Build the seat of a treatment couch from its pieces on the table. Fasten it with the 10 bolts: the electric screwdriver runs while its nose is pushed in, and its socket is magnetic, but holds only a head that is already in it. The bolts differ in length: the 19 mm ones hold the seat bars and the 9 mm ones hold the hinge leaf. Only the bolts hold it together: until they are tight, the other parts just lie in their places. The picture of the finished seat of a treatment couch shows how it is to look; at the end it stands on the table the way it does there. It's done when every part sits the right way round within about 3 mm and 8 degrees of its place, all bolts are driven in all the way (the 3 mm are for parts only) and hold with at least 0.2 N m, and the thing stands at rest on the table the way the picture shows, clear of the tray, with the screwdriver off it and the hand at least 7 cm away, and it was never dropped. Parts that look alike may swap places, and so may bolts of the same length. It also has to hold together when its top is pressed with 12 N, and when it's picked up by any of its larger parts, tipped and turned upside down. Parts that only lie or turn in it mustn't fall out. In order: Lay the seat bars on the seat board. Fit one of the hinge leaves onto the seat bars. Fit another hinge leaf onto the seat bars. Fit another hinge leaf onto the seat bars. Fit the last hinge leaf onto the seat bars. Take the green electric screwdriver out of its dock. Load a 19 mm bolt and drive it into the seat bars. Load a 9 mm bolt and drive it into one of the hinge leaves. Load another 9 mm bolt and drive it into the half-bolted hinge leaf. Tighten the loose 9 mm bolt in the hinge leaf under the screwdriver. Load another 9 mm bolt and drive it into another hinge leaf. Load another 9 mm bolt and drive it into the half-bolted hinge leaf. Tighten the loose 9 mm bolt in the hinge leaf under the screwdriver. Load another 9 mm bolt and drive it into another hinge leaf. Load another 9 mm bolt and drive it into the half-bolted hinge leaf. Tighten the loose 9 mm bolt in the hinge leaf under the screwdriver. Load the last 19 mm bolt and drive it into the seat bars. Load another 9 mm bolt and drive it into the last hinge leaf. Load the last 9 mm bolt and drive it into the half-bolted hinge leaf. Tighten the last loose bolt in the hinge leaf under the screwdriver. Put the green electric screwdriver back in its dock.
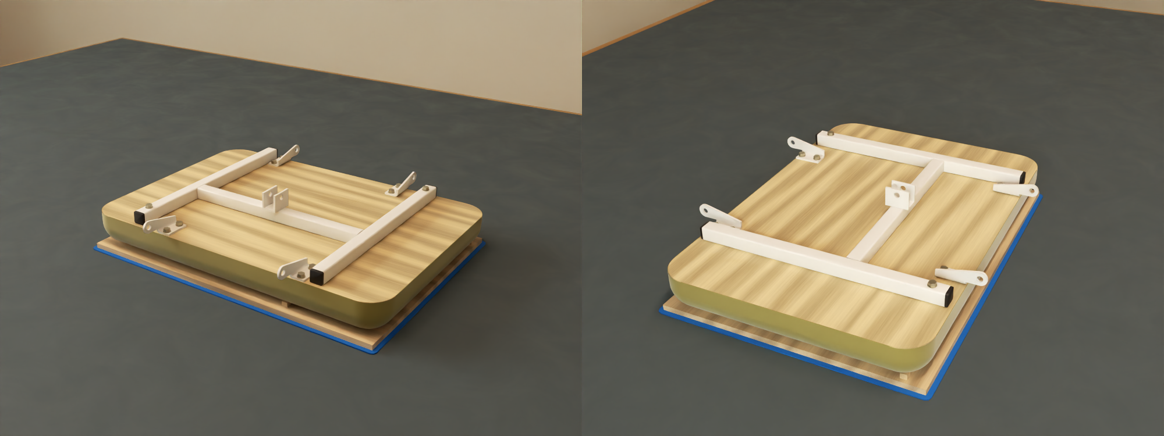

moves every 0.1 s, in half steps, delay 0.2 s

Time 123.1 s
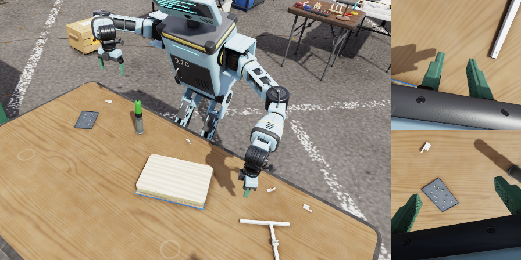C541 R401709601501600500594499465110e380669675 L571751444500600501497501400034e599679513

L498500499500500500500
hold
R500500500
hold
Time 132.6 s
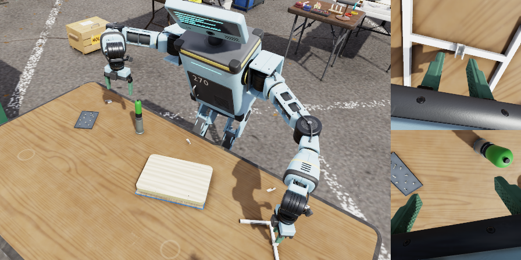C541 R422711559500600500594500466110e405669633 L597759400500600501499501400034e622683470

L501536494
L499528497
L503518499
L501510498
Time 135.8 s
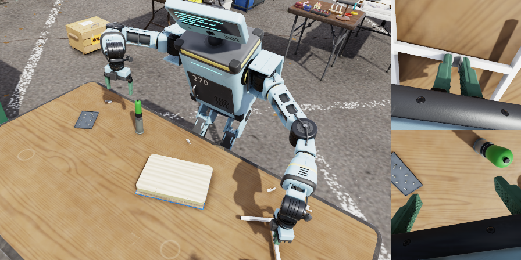C541 R422711559500600500594500466110e405669633 L596759399500600501495501400014e621683469

L443434534500528500500
L436440539502532501500
L428450544502534501500
L422462548500536500500
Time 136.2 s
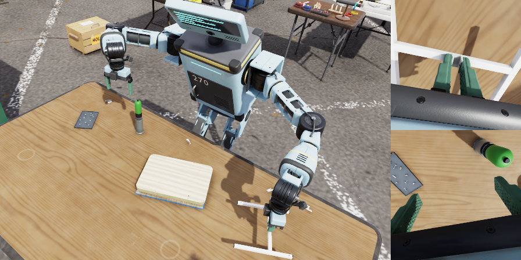C541 R422711559500600500594500466110e405669633 L585745406501600500477500403014e625677470

L419474554500538500500e487486494
L421486554502540501500
L421494554502542501500
L421498554502542501500
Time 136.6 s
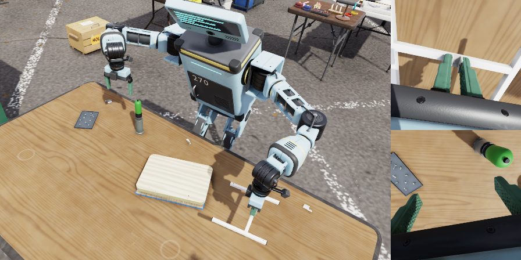C541 R422710559500600500594500466110e405668633 L568738417501600500451500413014e623674469

L419496554499540502500
L419500554499540502500e460496487
L415502552500540500500
L413500549502540501500
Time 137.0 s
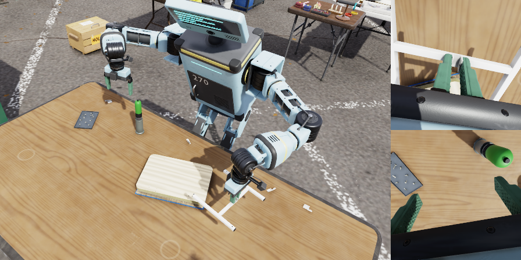C541 R422711559500600501594500466110e405668633 L551738428500600500426500433014e616674467

L414500551502542501500
L417496553500542500500e441498489
L420496556500540500500
L420500556500540500500
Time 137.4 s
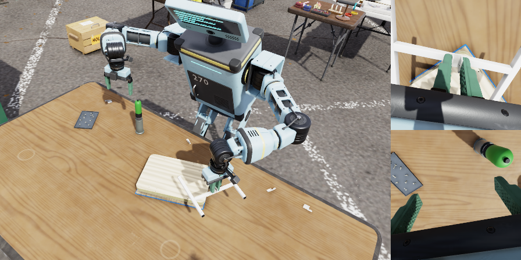C541 R422711559500600501594500466110e405669633 L532738439501600501409501460014e603675464

L418508555499540502500
L417514557502540501500e426504500
L418518555502540501500
L421520550500538500500
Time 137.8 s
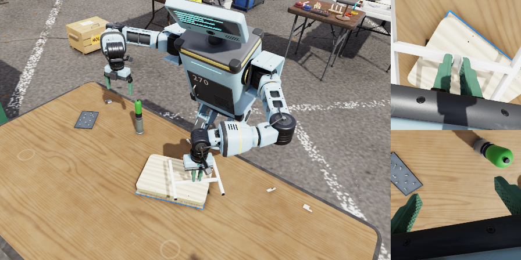C541 R422711559500600500594500466110e405669633 L516739450501600500401501486014e592676463

L436520541499532502500
L456520531499524502500
L475516517500514500500
L487512510
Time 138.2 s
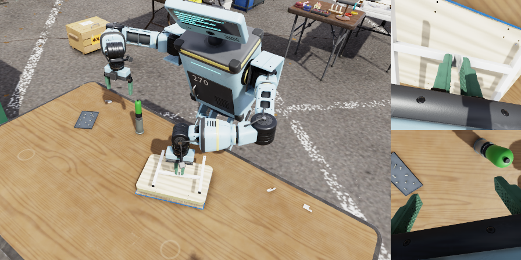C541 R422711559500600500594500466110e405669633 L498744462501600500401501517014e574679465

L494508504500502500500
hold
hold
hold
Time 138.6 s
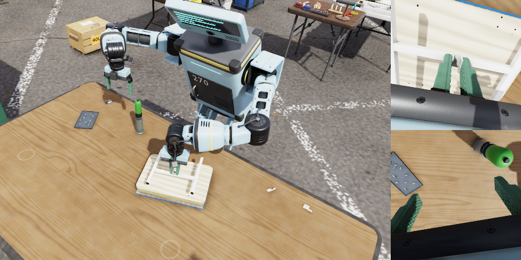C541 R422711559500600500594500466110e405669633 L495746464501600500402501521014e571680465

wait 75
L501506503
L499514506
L500528511e495508502
L497538512502500501500
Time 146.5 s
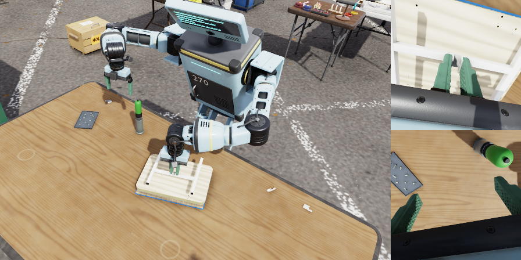C541 R422711559500600500594500466110e405669633 L496747464501600500402501521014e572681465

L499538508
L501530507
L500520504
L499512502
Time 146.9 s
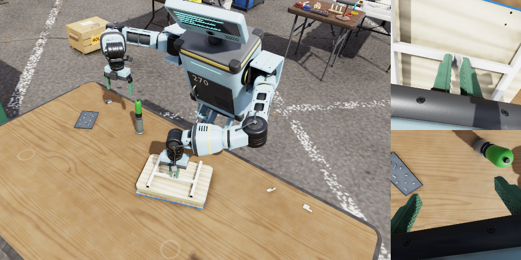C541 R422711559500600500594500466110e405669633 L495756466500600501402500521014e571685466

L500508500
L500506500
L501504498
hold
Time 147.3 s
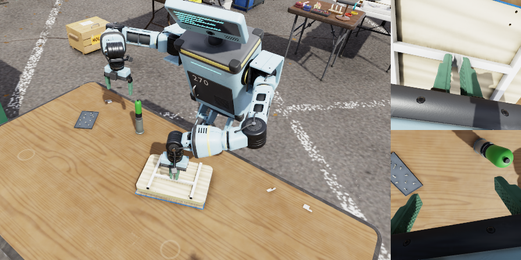C541 R422711559500600500594500466110e405669633 L495758466500600501402500521014e570686467

hold
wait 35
L498502499501500498514
L498502499501500498512
hold
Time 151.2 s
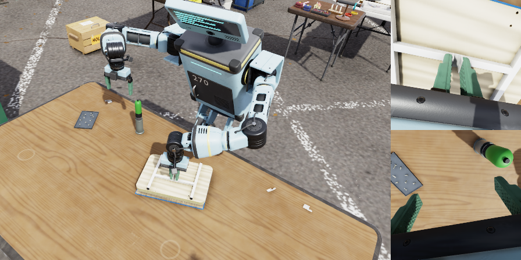C541 R422711559500600500594500466110e405669633 L495758466501600501402500521019e570686467

hold
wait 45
R502502496500498500500 L500498500
R503508488500496500500 L500492500
R505516474500492500470 L504482502
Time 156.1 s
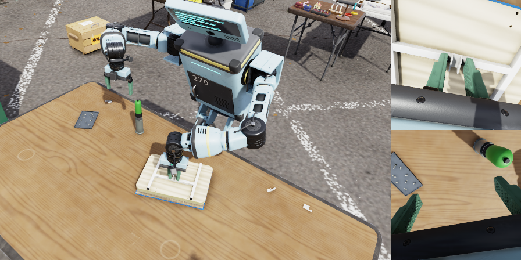C541 R422711559500600500594500466110e405669633 L495759466501600501402501521026e570686467

R507526455500486500500 L511470500500504500500
R513532438500480500460 L524464500500508500500
R519536423500474500460 L542464499500512500500
R526542417500470500460 L564466500500520500500e566472486
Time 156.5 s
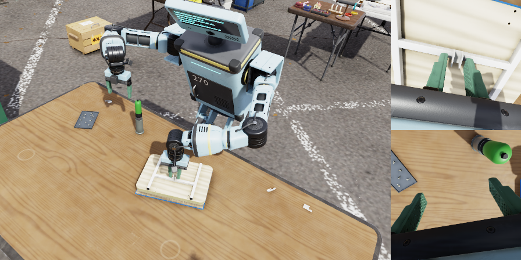C541 R423715552500600501597500474080e404671624 L497754466501600501403501523026e573683465

R530544424499470502460 L586470499500526500500
R536546429499468502500 L597470498500528500500
R545550433498468499500e511518426 L601470495500528500500
R553552440498468499500 L599470494500530500500e601478505
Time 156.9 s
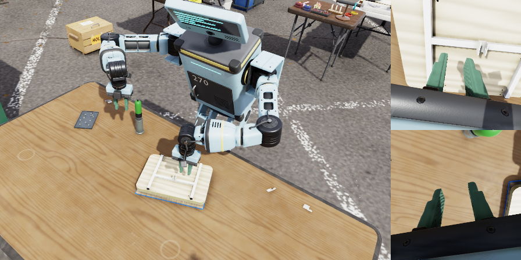C541 R428723537500600501600500493030e404674609 L510747466501600500407501536026e585679463

R560550448500466500500 L597474498501530498500
R569552459500466500500 L597474499501530498500
R577556469498466499500 L597476498503530499500
R584554478498468499500 L592476495502526501500
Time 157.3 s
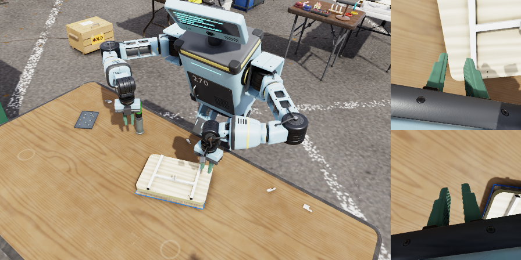C541 R440734523500600501598500519019e407679593 L532741465500600500417500556026e608675465

R586554488500470500500 L580478497500524500500
R580550497500472500500 L563482497499520497500
R569544502498474499500e524520467 L543490497501512498500
R553534504498480499500 L522496499501506498500
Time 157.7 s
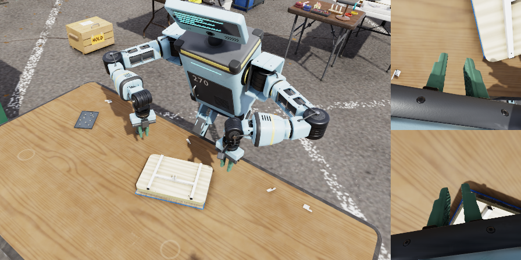C541 R458746518500600501591500542019e413686581 L552735465500600500430500572026e628673472

R536520503500488500500 L509500500
R521512503500494500500
R508504501 L500500500500500500500
hold
